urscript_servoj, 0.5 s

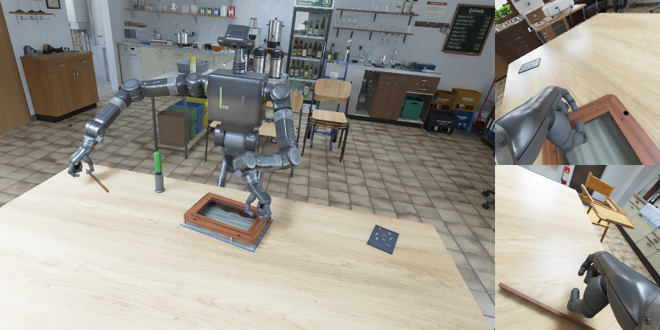R joints 60 76 -86 70 78 -26 39, 484 -601 50, 9 16 -98, 85 -52 -1, 15, tips 17 26 107, 17 68 108, 6 44 74, -10 40 66, -22 39 59. L joints 39 19 -36 85 -3 -103 109, 561 241 69, 27 -10 -96, -18 -98 5, 12, tips 18 -29 107, 19 -67 107, 7 -45 63, -10 -43 56, -22 -42 51. Torso joints 311. Base. Camera 1499 378 779, -87 -17 -45, -23 97 7
servoj([1.0494, 1.3251, -1.4956, 1.2151, 1.3610, -0.4549, 0.6771]) # right
rq_move(214) # right
set_thumb([0.017, 0.026, 0.107]) # right
set_index([0.017, 0.068, 0.108]) # right
set_middle([0.006, 0.044, 0.074]) # right
set_ring([-0.010, 0.040, 0.066]) # right
set_little([-0.022, 0.039, 0.059]) # right
servoj([0.6777, 0.3230, -0.6334, 1.4861, -0.0472, -1.7974, 1.9088]) # left
rq_move(224) # left
set_thumb([0.018, -0.029, 0.107]) # left
set_index([0.019, -0.067, 0.107]) # left
set_middle([0.007, -0.045, 0.063]) # left
set_ring([-0.010, -0.043, 0.056]) # left
set_little([-0.022, -0.042, 0.051]) # left
set_torso([0.311])
set_base([0.000, 0.000, 0.0000])

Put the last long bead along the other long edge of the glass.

servoj([1.0063, 1.2520, -1.4945, 1.0984, 1.4311, -0.3941, 0.5985]) # right
rq_move(215) # right
servoj([0.6429, 0.5095, -0.6129, 1.7555, 0.1379, -1.7419, 1.6298]) # left
rq_move(219) # left
set_thumb([0.017, -0.027, 0.106]) # left
set_index([0.018, -0.067, 0.107]) # left
set_middle([0.007, -0.043, 0.073]) # left
set_ring([-0.010, -0.040, 0.065]) # left
set_little([-0.021, -0.040, 0.058]) # left
set_base([0.000, 0.000, 0.0002])
